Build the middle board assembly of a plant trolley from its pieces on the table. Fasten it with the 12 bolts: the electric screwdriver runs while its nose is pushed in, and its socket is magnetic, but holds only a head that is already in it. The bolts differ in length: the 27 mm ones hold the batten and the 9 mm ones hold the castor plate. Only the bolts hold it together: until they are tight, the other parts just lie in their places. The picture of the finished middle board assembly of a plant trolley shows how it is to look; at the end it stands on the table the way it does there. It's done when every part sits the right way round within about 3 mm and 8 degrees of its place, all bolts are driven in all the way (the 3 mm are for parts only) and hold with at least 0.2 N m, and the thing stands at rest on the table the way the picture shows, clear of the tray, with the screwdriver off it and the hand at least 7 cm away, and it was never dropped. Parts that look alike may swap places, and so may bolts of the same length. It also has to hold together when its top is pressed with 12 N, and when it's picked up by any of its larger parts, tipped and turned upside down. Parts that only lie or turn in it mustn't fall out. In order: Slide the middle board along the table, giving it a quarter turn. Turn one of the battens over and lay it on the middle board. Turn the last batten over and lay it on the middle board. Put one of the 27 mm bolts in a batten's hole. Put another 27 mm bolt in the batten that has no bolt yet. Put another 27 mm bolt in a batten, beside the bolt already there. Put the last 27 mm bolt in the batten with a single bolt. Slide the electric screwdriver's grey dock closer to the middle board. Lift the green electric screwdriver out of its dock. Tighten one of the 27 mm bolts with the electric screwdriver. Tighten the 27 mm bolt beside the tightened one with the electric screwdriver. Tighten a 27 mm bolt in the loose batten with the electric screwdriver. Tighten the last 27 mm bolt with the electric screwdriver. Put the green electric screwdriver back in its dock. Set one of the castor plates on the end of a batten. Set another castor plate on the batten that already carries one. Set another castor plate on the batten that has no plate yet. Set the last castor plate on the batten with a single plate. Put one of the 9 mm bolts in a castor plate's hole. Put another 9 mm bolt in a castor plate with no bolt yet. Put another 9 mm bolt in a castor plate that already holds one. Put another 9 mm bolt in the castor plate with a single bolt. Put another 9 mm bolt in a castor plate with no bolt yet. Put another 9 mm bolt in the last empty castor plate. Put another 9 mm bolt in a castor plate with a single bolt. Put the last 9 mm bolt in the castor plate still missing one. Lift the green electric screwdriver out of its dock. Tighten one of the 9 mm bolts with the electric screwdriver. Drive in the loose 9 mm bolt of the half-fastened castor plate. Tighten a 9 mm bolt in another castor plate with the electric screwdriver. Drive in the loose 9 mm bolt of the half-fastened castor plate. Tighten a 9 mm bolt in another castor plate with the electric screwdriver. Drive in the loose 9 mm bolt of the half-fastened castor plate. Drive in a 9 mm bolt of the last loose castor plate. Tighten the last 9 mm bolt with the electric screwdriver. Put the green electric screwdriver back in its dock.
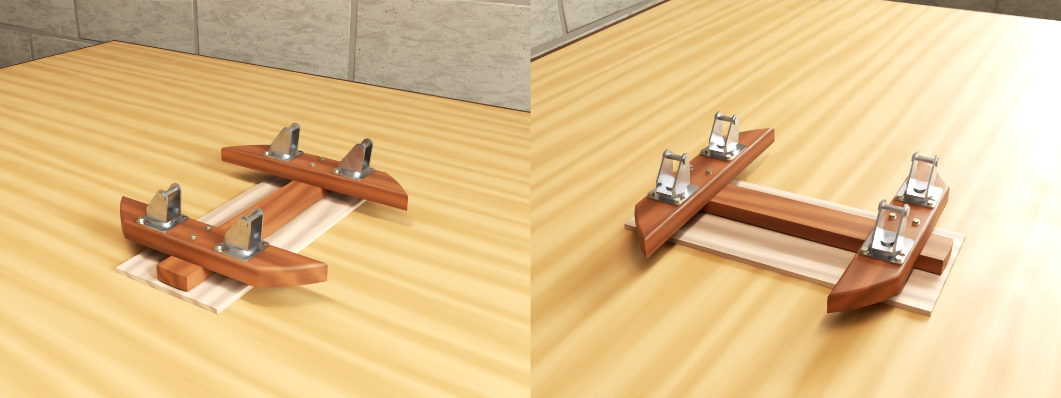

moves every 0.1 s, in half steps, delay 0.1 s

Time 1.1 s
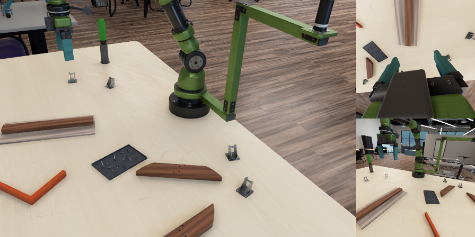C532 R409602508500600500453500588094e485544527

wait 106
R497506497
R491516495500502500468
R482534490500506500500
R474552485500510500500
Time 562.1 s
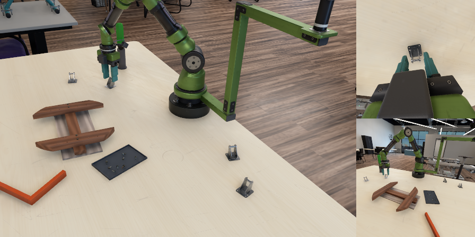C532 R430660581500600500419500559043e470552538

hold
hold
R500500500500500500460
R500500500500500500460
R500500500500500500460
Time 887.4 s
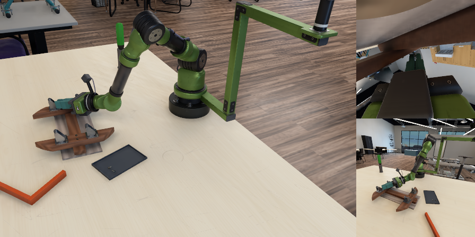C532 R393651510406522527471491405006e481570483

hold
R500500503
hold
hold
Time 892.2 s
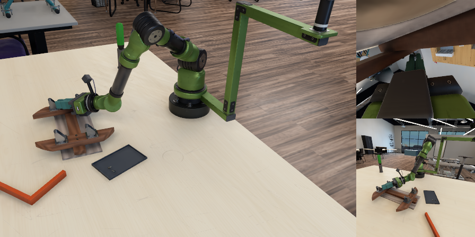C532 R394652510406521527471491405006e481570482

R500502503
hold
R500500503
hold
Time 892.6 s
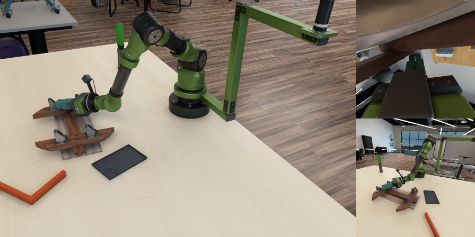C532 R393652510406522527471491405006e481570482

R500500503503500500500
R500500500507500498500
R498502499511500496500
R498502499511500496500
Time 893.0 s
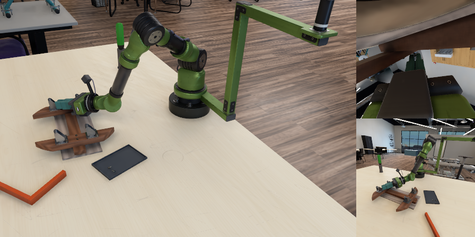C532 R393652510406522527471494404006e481571482

R498500499507500498500
hold
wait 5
R500500500500500500514
R500500500500500500507
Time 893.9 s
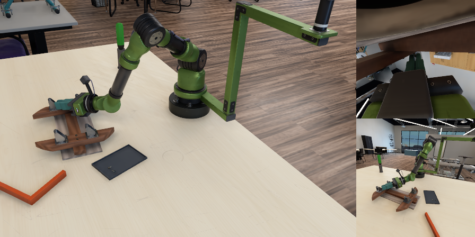C532 R393652510406522528471499404006e481571481

hold
hold
hold
hold
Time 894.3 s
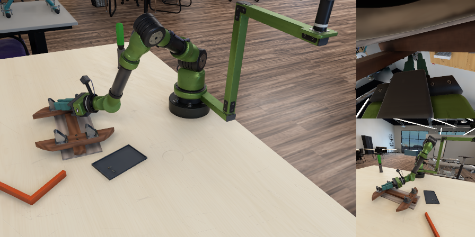C532 R393652510407522528471499404013e481571481

hold
hold
hold
hold
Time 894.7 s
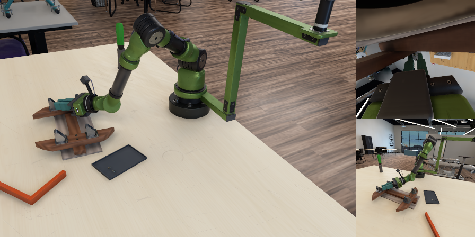C532 R393652510406522528471499404013e481571481

hold
hold
hold
hold
